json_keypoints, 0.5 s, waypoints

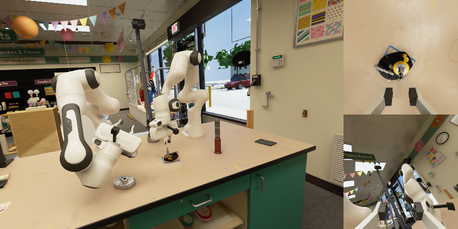R 523 -270 1048, -36 62 70, 48 76 -44, 42. L 385 -29 876, 12 5 -99, 36 -93 0, 26. Camera 1318 -375 1227, -91 38 -18, 40 91 -7
{"right": {"points": [565.6, -344.6, 964.3, 507.9, -293.9, 1061.6, 537.7, -246.3, 1034.4]}, "left": {"points": [370.9, -34.2, 995.2, 393.7, -50.3, 876.2, 377.1, -7.1, 876.2]}}

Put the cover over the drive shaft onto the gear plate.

{"right": {"points": [615.9, -350.6, 974.7, 511.0, -304.0, 1021.5, 544.3, -254.0, 1004.7]}, "left": {"points": [371.0, -34.3, 995.1, 393.8, -50.3, 876.1, 377.2, -7.2, 876.2]}}
